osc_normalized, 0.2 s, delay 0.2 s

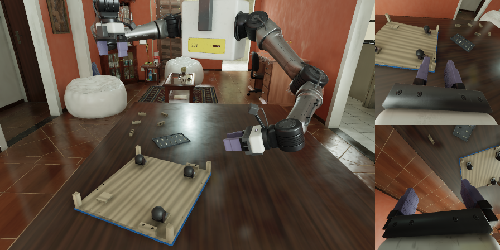R 547 -165 381, 0 0 -100, 0 100 0, 94. L 561 334 139, 14 -94 -31, -99 -15 0, 34. Base. Camera 1181 548 466, -79 -47 -39, -52 86 1

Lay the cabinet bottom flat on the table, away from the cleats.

[0.000, 0.000, 0.000, 0.000, 0.000, 0.000, -1.00, -0.001, -0.040, -0.182, 0.000, 0.000, 0.000, 0.27, 0.000, 0.000, 0.000]
